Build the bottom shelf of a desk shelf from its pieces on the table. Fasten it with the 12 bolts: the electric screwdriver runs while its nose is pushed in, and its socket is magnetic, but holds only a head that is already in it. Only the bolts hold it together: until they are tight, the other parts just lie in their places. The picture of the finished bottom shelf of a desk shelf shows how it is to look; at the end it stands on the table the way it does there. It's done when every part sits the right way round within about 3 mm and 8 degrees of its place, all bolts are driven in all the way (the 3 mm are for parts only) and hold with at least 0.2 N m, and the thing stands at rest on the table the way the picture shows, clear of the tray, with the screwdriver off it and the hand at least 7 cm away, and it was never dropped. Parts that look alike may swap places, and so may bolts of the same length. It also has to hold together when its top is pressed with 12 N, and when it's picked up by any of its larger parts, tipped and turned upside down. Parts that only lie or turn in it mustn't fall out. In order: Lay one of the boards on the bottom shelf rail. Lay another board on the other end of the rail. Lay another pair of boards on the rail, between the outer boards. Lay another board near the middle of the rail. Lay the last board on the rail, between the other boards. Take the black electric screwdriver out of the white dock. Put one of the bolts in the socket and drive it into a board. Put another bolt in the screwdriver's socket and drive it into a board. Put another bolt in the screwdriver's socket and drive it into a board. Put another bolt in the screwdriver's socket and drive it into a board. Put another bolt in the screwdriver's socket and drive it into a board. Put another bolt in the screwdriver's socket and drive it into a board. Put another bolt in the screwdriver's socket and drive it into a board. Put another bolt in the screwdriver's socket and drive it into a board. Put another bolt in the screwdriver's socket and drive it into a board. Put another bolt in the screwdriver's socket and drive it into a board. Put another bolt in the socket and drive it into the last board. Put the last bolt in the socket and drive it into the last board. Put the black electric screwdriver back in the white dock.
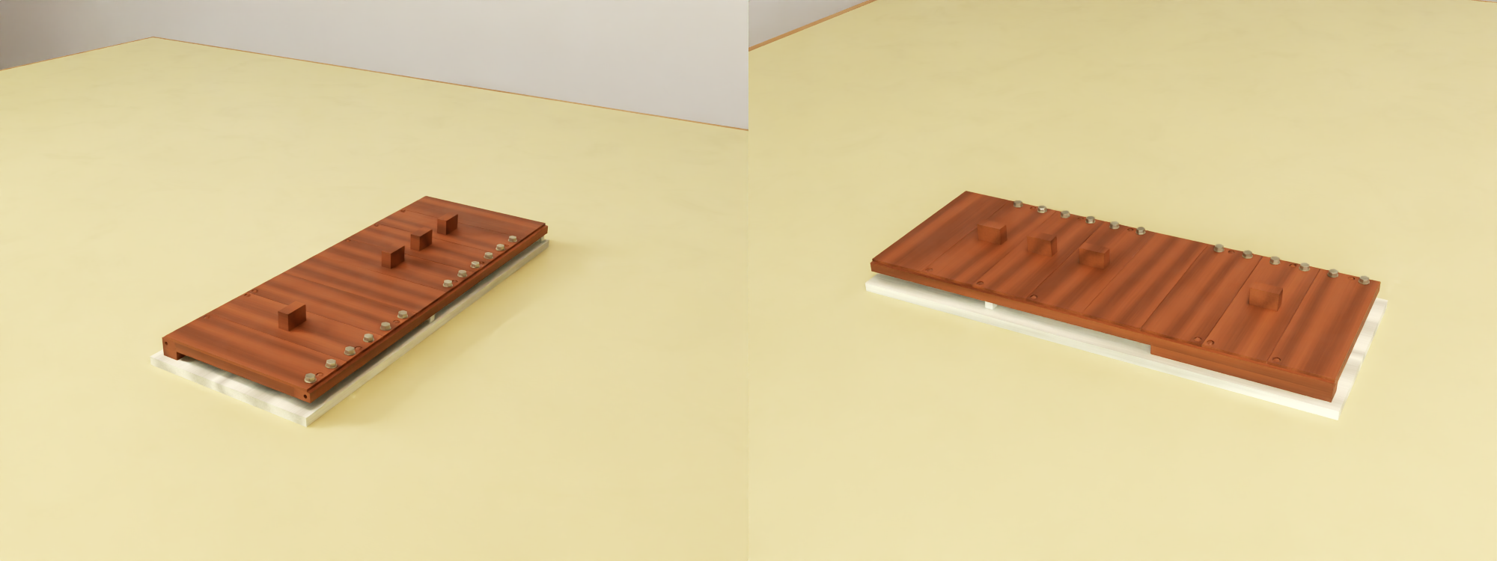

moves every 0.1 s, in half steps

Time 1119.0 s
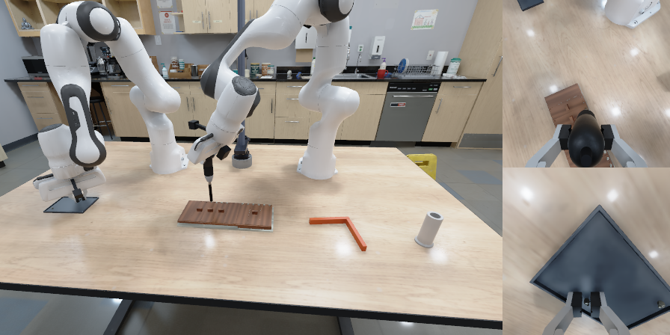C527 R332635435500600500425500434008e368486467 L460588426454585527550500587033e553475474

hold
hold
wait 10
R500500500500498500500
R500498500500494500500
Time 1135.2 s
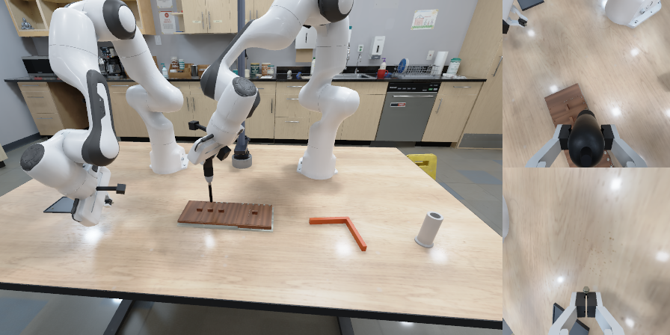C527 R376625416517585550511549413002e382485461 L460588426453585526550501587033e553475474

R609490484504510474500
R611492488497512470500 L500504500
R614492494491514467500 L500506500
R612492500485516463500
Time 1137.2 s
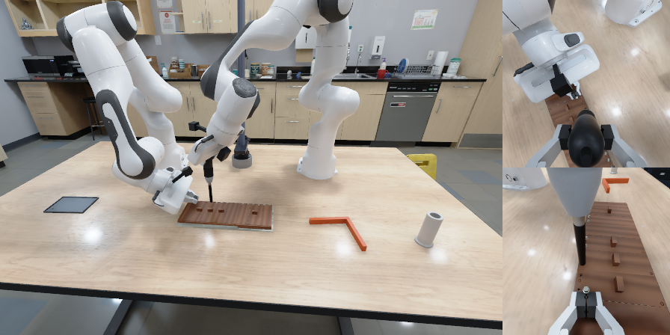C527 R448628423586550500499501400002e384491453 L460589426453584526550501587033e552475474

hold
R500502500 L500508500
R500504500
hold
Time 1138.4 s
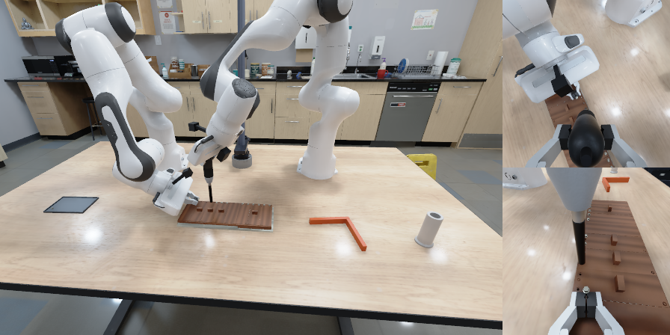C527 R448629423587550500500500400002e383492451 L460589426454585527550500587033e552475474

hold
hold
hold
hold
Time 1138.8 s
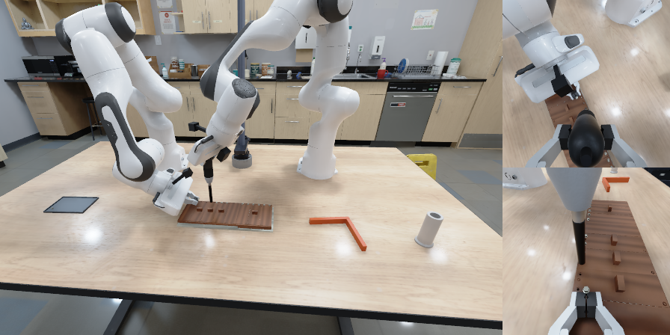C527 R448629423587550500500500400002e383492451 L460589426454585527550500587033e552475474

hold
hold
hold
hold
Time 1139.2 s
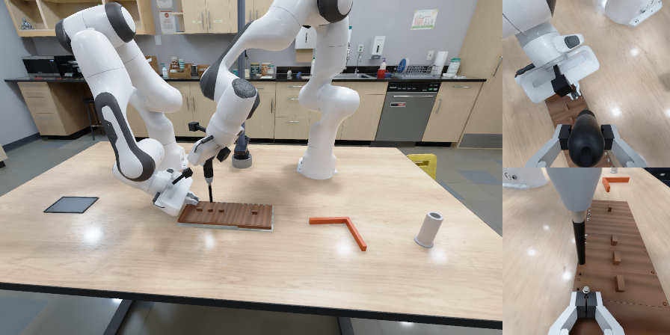C527 R448629423587550500500500400002e383492451 L460589426454585527550500587033e552475474

hold
hold
hold
hold
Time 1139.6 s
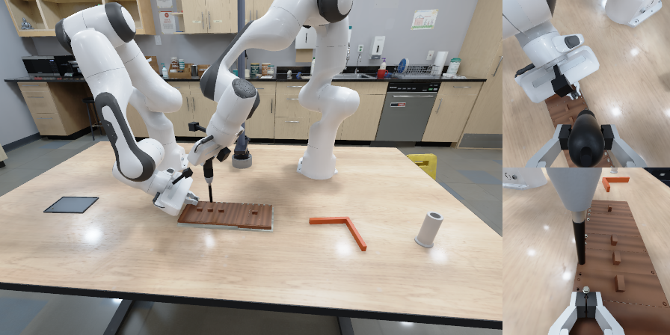C527 R448629423587550500500500400002e383492451 L460589426454585527550500587033e552475474

hold
hold
hold
hold
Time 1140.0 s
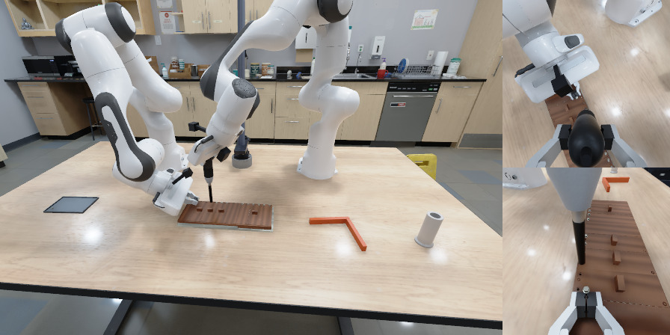C527 R448629423587550500500500400002e383492451 L460589426454585527550500587033e552475474

hold
hold
hold
hold
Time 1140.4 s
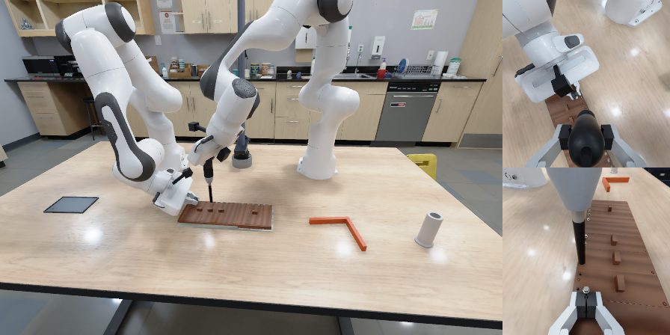C527 R448629423587550500500500400002e383492451 L460589426454585527550500587033e552475474

hold
hold
hold
hold
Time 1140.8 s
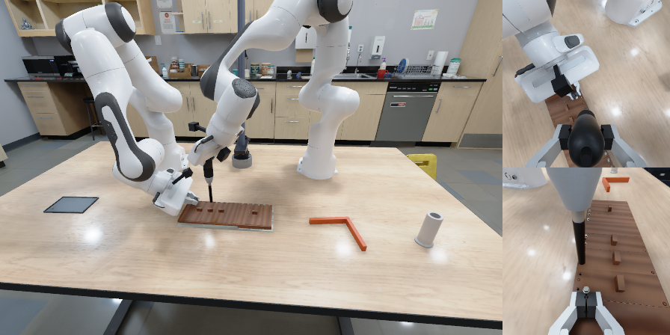C527 R448629423587550500500500400002e383492451 L460589426454585527550500587033e552475474

hold
hold
hold
hold
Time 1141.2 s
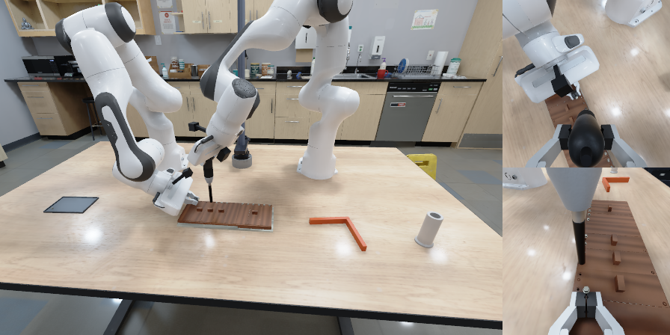C527 R448629423587550500500500400002e383492451 L460589426454585527550500587033e552475474

hold
hold
hold
hold
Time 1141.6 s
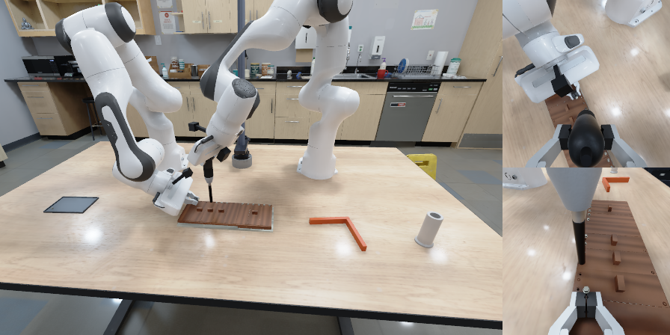C527 R448629423587550500500500400002e383492451 L460589426454585527550500587033e552475474

hold
hold
hold
hold
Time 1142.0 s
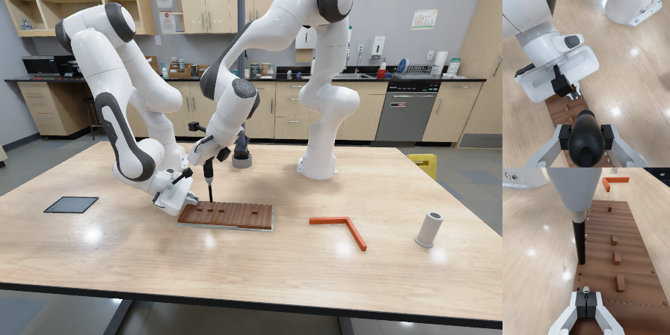C527 R448629423587550500500500400002e383492451 L460589426454585527550500587033e552475474

hold
hold
hold
hold
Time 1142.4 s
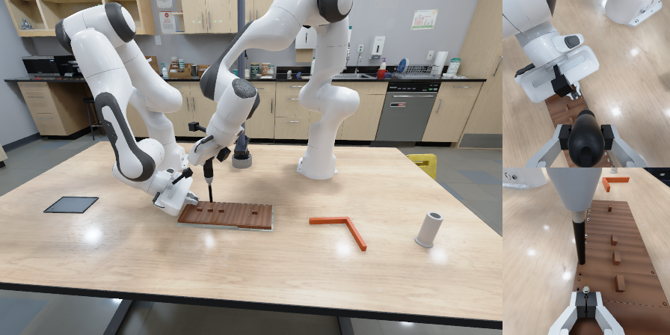C527 R448629423587550500500500400002e383492451 L460589426454585527550500587033e552475474

hold
hold
hold
hold
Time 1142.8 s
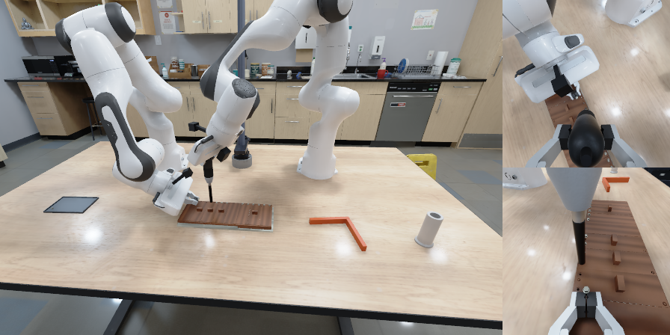C527 R448629423587550500500500400002e383492451 L460589426454585527550500587033e552475474

hold
hold
hold
hold
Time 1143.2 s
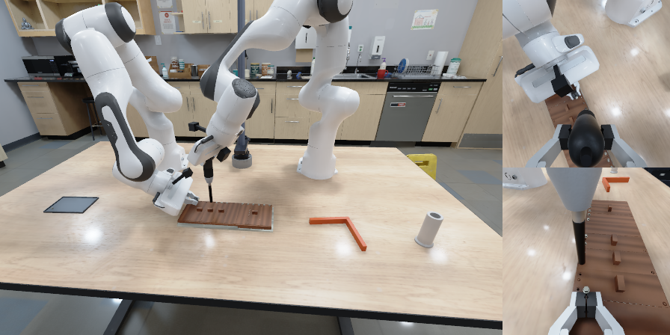C527 R448629423587550500500500400002e383492451 L460589426454585527550500587033e552475474

L500506502
hold
L500508502
L500508500
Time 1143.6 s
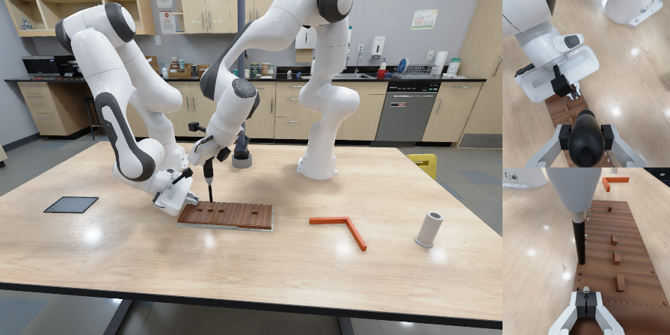C527 R448629423587550500500500400002e383492451 L460589426454585526550500587033e552475474

hold
L500508500
hold
L500508502
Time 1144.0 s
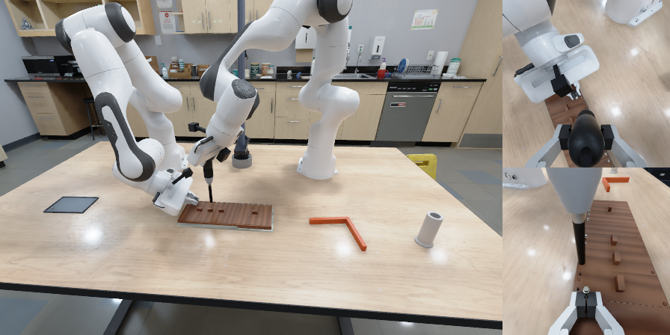C527 R448629423587550500500500400002e383492451 L459590425454585527550500587033e552476473

L500508502
hold
hold
hold
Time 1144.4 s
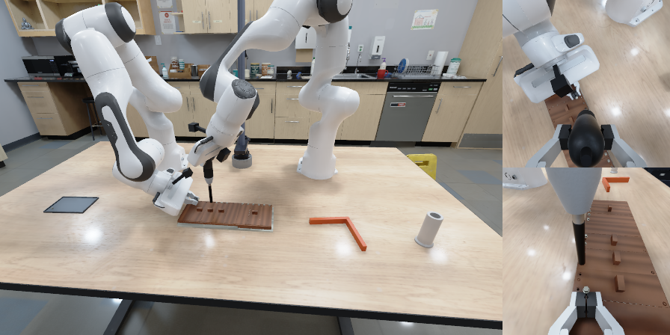C527 R448629423587550500500500400002e383492451 L459590426454585526550500587033e552476473

hold
hold
hold
hold
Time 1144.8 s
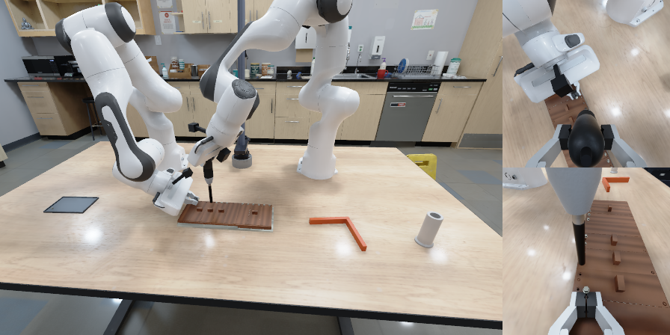C527 R448629423587550500500500400002e383492451 L459590426454585526549500587033e552476473

hold
hold
hold
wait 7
L500504500
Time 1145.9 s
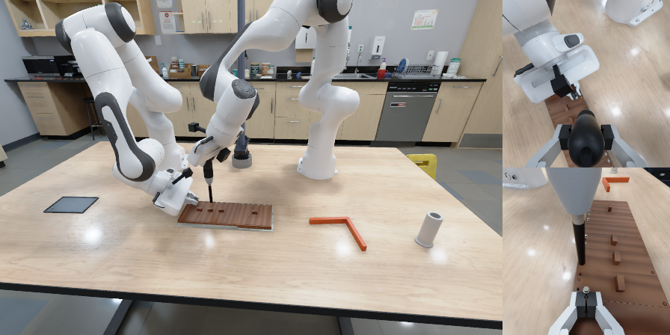C527 R448629423587550500500500400002e383492451 L459590426454585526550500587033e552476473

L500498502
L500492502
L502488502
L500476500
